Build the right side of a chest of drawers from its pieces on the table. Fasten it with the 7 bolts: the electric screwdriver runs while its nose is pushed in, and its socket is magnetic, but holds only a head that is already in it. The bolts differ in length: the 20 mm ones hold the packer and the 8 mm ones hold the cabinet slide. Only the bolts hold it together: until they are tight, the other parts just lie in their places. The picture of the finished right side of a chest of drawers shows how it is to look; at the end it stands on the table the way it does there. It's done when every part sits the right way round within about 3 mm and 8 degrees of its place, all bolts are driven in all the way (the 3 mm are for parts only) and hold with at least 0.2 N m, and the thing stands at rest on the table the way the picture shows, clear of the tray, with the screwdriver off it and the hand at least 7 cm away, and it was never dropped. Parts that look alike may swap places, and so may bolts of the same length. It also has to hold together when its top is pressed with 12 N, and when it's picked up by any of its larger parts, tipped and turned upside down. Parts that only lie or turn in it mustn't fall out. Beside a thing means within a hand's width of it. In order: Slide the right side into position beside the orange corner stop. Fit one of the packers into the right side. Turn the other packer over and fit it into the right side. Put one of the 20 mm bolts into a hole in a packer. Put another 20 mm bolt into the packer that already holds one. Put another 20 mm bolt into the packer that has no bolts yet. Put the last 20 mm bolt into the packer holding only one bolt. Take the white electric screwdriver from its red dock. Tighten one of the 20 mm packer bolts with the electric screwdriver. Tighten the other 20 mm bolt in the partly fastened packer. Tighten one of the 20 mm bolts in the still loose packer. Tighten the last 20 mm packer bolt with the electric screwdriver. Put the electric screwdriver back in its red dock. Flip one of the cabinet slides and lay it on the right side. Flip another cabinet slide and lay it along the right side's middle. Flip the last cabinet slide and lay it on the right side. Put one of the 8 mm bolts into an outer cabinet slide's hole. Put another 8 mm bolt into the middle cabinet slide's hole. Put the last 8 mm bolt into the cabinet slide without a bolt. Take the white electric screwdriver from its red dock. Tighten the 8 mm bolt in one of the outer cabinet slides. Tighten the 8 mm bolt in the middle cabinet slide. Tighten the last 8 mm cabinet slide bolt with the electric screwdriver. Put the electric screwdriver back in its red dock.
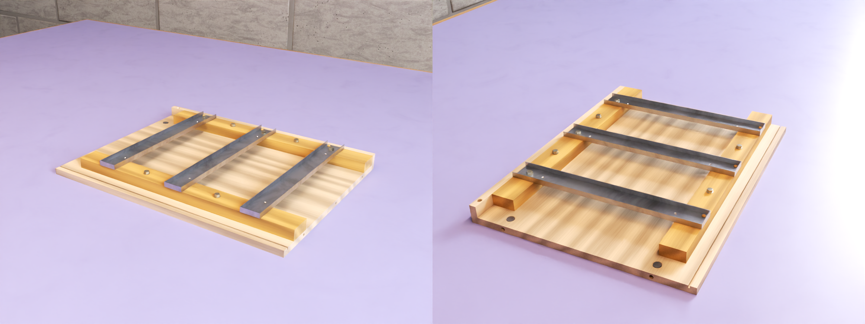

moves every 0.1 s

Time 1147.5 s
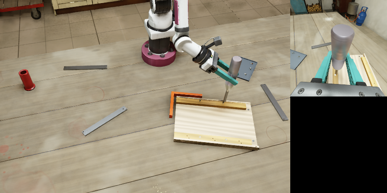C547 R580683440583551478474500403036

R500501503
hold
R500499500
hold
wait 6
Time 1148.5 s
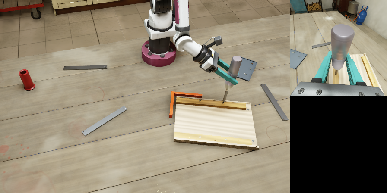C547 R580683440583551478474500403036

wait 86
R500502501
R500505501
R499505501
hold
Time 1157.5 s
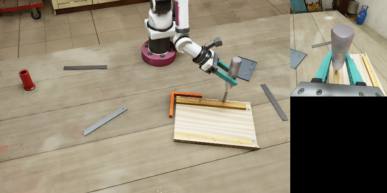C547 R580685440583551478474500403036

hold
hold
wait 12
R500500500
R500501500
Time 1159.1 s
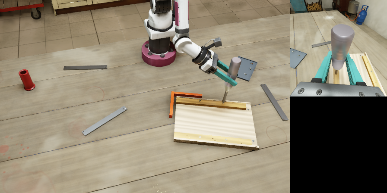C547 R580685440583551478474500403036

R500502500
hold
hold
hold
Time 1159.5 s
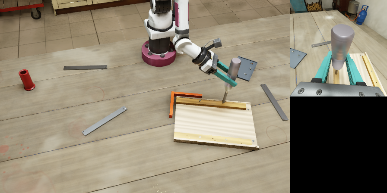C547 R580686440583551478474500403036

R499500500
R500501500
R500501500
hold
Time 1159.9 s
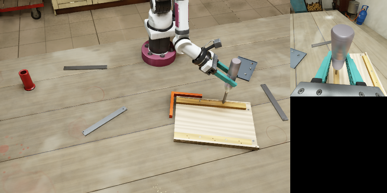C547 R580686440583551478474500403036

R499501500
hold
R499502501
hold
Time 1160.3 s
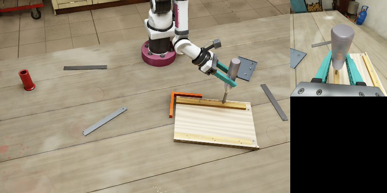C547 R580686440583551478474500403036

R500502500
R500502500
hold
hold
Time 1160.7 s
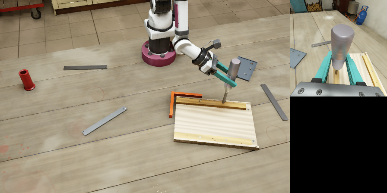C547 R580686440583551478474500403036

hold
R500502500
hold
hold
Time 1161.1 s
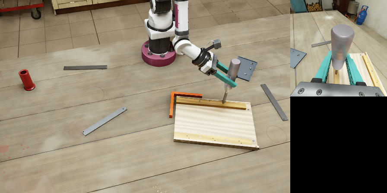C547 R580687440583551478474500403036

hold
hold
hold
hold
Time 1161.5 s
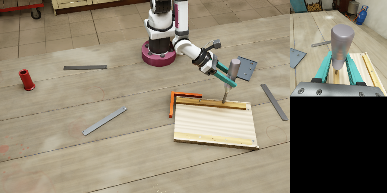C547 R580687440583551478474500403036

hold
hold
hold
R500502501
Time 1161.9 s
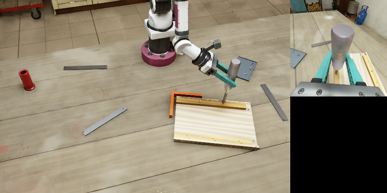C547 R580687440583551478474500403036

hold
hold
hold
R500502500
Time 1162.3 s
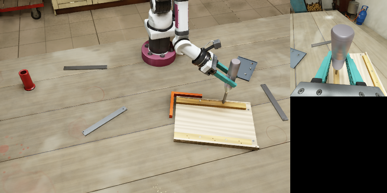C547 R580687440583551478474500403036

hold
R500502500
hold
R500502500
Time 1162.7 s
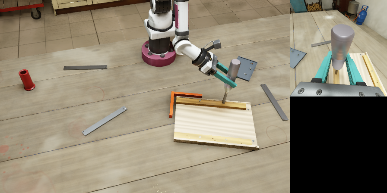C547 R580687440583551478474500403036

hold
R500502500
hold
R500502500
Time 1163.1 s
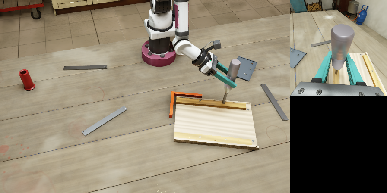C547 R580687440583551478474500403036

hold
hold
hold
R500502501
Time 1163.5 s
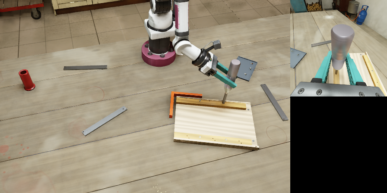C547 R580687440583551478474500403036

hold
hold
hold
hold
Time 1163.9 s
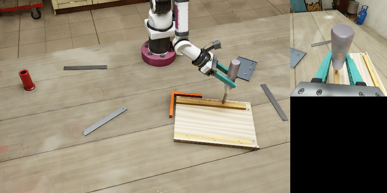C547 R580687440583551478474500403036

hold
hold
R500502501
hold
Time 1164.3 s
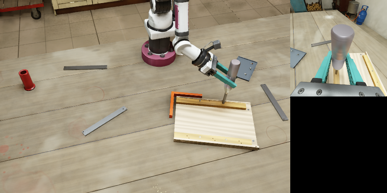C547 R580688440583551478474500403036

R500502500
hold
hold
R500502501
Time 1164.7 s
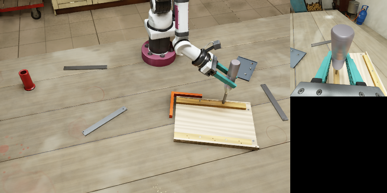C547 R580688440583551478474500403036

hold
hold
R500502500
hold
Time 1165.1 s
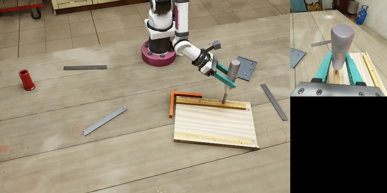C547 R580688440583551478474500403036

hold
R500502500
hold
hold
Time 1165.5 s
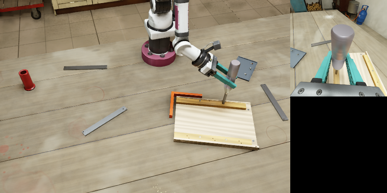C547 R580688440583551478474500403036

R501502501
hold
R500502501
hold
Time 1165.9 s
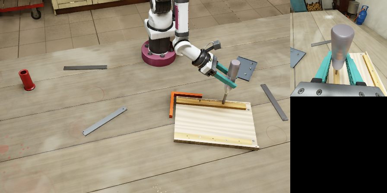C547 R580688440583551478474500403036

R500499501
hold
hold
hold
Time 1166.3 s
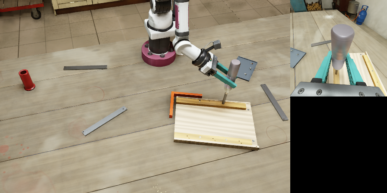C547 R580688440583551478474500403036

hold
hold
hold
hold
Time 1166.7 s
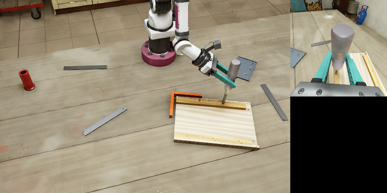C547 R580688440583551478474499403036

R500500500
hold
hold
hold
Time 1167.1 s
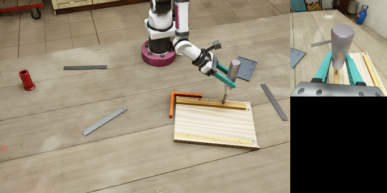C547 R580688440583551478474500403036

hold
hold
hold
hold
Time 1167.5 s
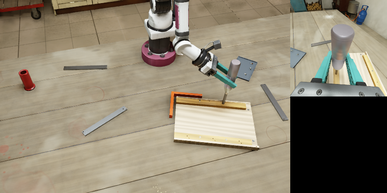C547 R580688440583551478474500403036

hold
hold
R500499500500500500500
hold
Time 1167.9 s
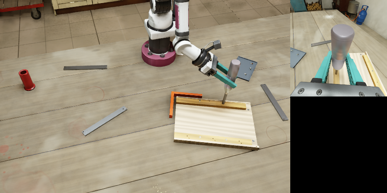C547 R580688440583551478474500403036

hold
hold
hold
hold
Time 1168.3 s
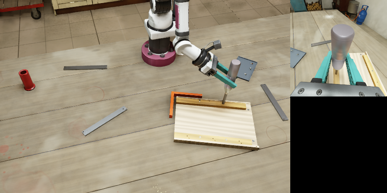C547 R580688440583551478474500403036

hold
hold
hold
hold
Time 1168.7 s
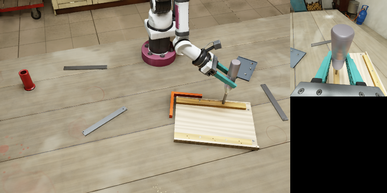C547 R580688440583551478474500403036

hold
hold
hold
hold
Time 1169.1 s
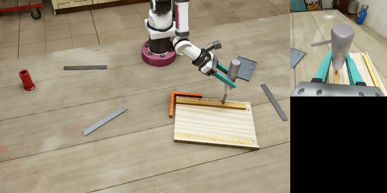C547 R580688440583551478474500403036

hold
hold
hold
hold
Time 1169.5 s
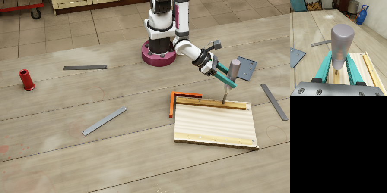C547 R580688440583551478474500403036

hold
hold
hold
hold
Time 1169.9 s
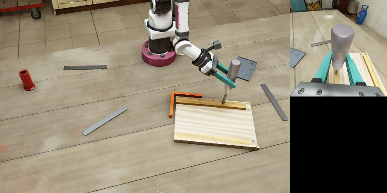C547 R580688440583551478474500403036

R499500500
R499501500
R500503500
hold
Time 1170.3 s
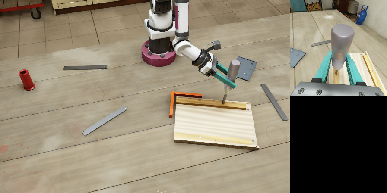C547 R580688440583551478474500403036

hold
hold
hold
hold
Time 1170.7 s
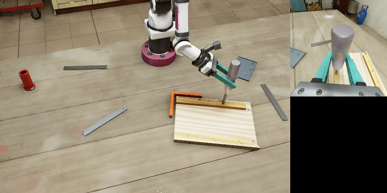C547 R580688440583551478474500403036

hold
hold
hold
hold
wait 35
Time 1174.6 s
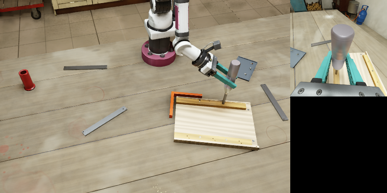C547 R580688440583551478474500403036

R500503500
hold
hold
R500502500
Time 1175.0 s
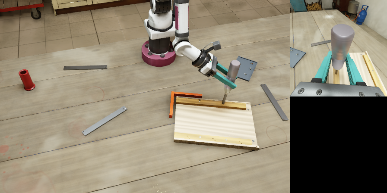C547 R580688440583551478474500403036

hold
hold
hold
hold
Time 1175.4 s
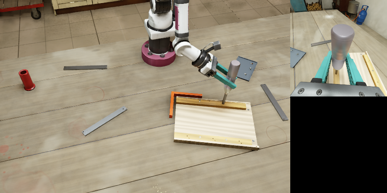C547 R580688440583551478474500403036

hold
hold
hold
hold
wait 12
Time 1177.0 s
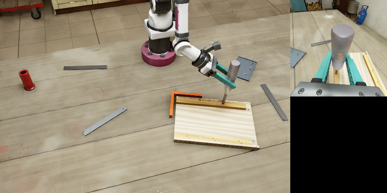C547 R580688440583551478474500403036

R500500500
R500498500
R500498500
hold
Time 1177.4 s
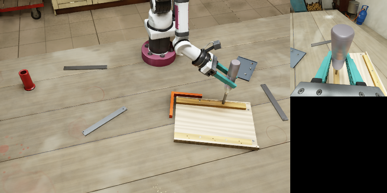C547 R580688440583551478474500403036

R500500500500500500500
hold
hold
hold
hold
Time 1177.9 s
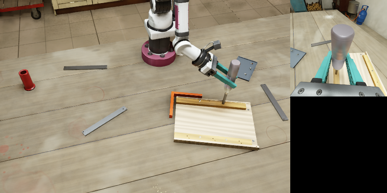C547 R580688440583551478474500403036

hold
hold
hold
hold
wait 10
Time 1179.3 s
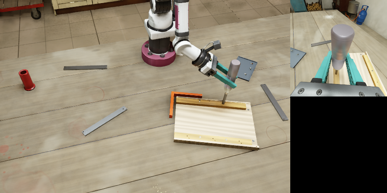C547 R580688440583551478474500403036

hold
hold
hold
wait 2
R499500500
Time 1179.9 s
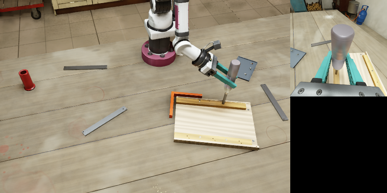C547 R580688440583551478474500403036

R498500501499500498500
R495499501499500496500
R492498502498500493500
R490498502498500491500
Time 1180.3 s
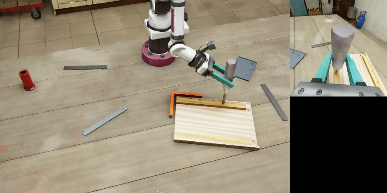C547 R577687441587543477474499403036

R488499503498500490500
R488499503498500491500
R488499503498500491500
R488500503498500491500
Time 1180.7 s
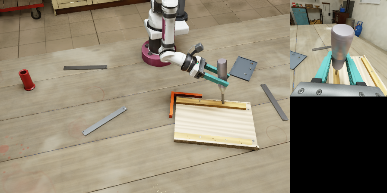C547 R572687442592529475474500403036

R489500503497500491500
R490501503498500491500
R490501503498499492500
R491501502498499493500
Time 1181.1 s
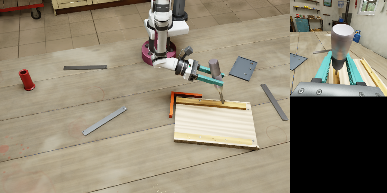C547 R569687443595517475474500403036

R493500502499500494500
R495500501499500495500
R497499501499500497500
R498499501499500498500
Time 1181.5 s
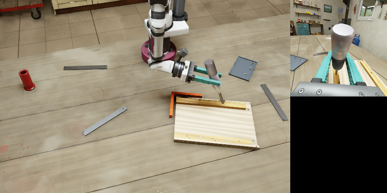C547 R566688444596509475475500403036

R499497500
R499497500500500499500
R500497500
hold
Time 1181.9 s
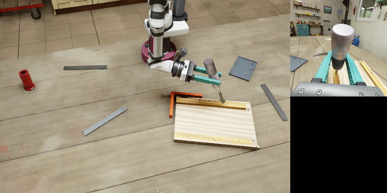C547 R566687444596508475474500403036

hold
hold
hold
hold
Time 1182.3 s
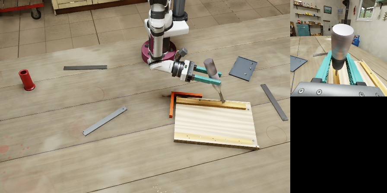C547 R566687444596508475474500403036

hold
hold
hold
hold
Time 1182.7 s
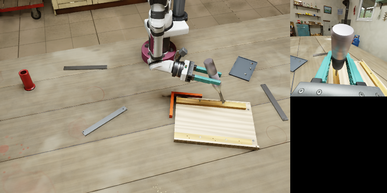C547 R566687444596508475474500403036

hold
hold
hold
hold
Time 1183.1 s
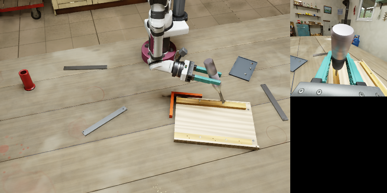C547 R566687444596508475474500403036

hold
hold
hold
hold
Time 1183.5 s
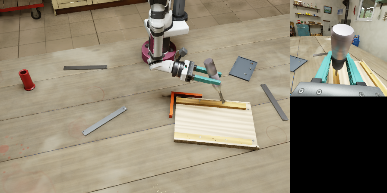C547 R566687444596508475475500403036

hold
hold
hold
hold
